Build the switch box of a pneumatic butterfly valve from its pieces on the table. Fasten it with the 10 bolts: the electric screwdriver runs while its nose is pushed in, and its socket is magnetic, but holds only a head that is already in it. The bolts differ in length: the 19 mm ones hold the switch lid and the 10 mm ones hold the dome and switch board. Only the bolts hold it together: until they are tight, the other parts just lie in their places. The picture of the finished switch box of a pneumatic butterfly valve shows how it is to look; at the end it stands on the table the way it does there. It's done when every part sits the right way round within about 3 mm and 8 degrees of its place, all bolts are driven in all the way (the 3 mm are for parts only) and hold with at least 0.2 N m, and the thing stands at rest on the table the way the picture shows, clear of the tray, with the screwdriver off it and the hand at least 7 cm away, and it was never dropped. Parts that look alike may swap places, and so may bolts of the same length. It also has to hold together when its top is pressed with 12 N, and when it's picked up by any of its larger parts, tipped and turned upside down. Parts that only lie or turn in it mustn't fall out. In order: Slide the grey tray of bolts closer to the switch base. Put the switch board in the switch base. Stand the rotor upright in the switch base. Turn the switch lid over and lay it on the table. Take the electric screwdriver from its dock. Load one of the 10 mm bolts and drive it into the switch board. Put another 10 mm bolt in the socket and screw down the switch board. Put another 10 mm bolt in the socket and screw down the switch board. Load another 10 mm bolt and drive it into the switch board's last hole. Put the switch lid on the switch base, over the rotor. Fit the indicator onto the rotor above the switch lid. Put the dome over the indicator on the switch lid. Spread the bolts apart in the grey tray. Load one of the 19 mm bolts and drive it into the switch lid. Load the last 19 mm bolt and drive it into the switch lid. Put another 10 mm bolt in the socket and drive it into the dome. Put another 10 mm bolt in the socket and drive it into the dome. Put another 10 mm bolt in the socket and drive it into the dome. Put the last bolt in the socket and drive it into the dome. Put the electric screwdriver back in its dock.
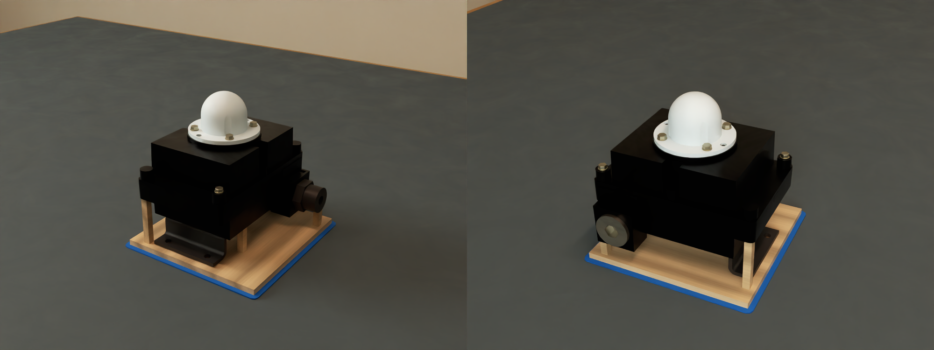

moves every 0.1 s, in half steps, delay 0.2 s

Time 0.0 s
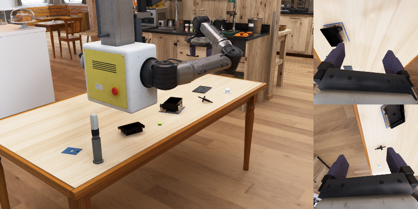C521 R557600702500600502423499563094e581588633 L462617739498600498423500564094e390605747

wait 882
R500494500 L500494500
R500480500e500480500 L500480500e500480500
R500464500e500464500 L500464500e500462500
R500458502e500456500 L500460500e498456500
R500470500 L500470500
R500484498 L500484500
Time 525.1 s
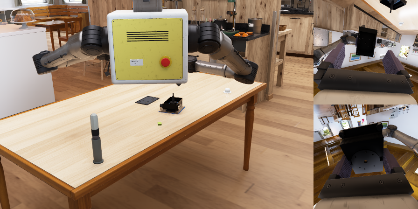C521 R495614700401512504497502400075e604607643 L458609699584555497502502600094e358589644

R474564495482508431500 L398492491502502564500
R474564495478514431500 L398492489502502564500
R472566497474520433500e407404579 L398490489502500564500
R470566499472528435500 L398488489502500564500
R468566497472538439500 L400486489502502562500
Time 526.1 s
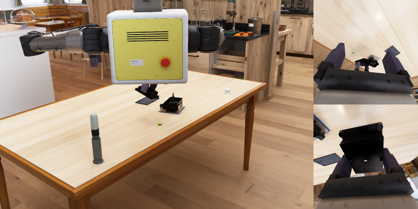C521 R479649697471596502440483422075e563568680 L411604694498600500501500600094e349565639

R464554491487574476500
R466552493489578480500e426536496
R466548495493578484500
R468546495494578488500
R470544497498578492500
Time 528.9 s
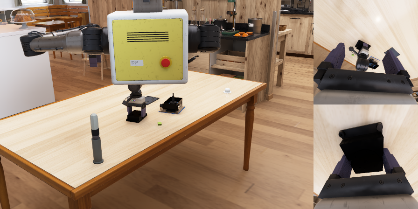C521 R465682693499600501406499535075e529591674 L411604694498600500501500600094e349566639

R500506500
R500506500
L500500500
R500500500500500500500
hold
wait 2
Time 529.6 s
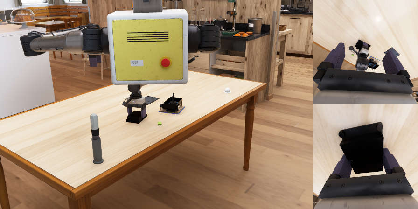C521 R465682693500600502406499535075e529592673 L411604694498600500501500600094e349566639

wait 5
R500500500500500500514
R500500500502500502513
hold
R500500500500500500500
hold
hold
R500496500
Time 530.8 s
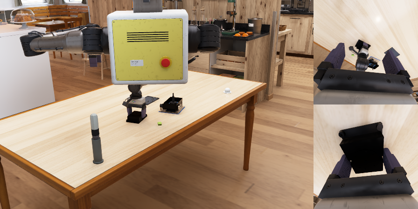C521 R465682693499600502406499535082e529592674 L411604694498600500501500600094e349566639

R500488500
R500474500
R500456500
R500450500
R500458502
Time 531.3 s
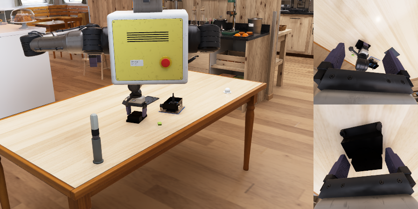C521 R464680692499600502406499535088e530590674 L411604694498600500501500600094e349566639

R500476500
R500490500
hold
R500500500
hold
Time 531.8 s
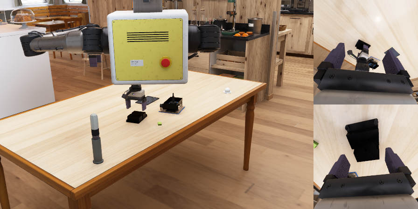C521 R464671693499600502406499535088e533585677 L411604694498600500501500600094e349566639

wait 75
R500494496500498500460
R502484490500492500500
R505466480500484500500e514468512
R509444468500476500500
R513426460500470500500
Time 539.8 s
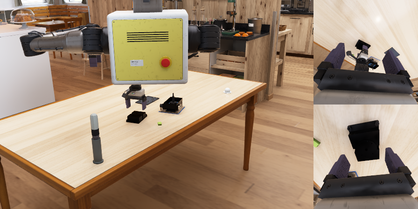C521 R465668691499600502404499530084e534582678 L411604694498600500501500600094e349566639

R513418454500466500500
R514416450500466500500e524432513
R510412446498464500500
R510412448498464498500
R510416446498462498500
